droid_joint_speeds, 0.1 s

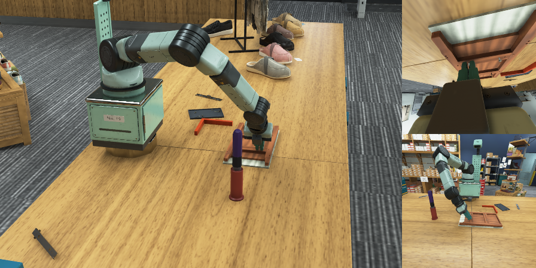R joints 36 70 39 96 -10 30 82, 492 11 50, 1 54 -84, -100 1 0, 6. Camera 688 -1697 901, -21 88 -43, 97 23 -1

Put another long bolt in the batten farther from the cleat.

[0.00, 0.02, -0.01, -0.02, 0.00, 0.00, -0.01, 0.96]
